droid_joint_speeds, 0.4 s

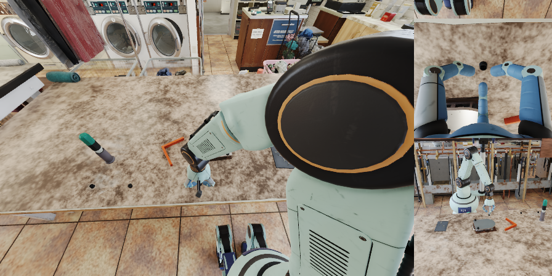R joints -36 16 125 -13 31 -13, 290 228 33, -1 0 -100, 50 87 0, 32, tips 0 -24 132, 20 11 132, -21 12 132. Torso joints 155. Base. Camera 57 207 639, 62 -3 -78, -4 -100 0

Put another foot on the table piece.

[0.01, 0.10, 0.02, -0.05, -0.12, 0.05, 0.78, 0.000, 0.000, 0.000, 0.000, 0.000, 0.000, 0.000, 0.000, 0.000, 0.000, 0.000, 0.000, 0.000]
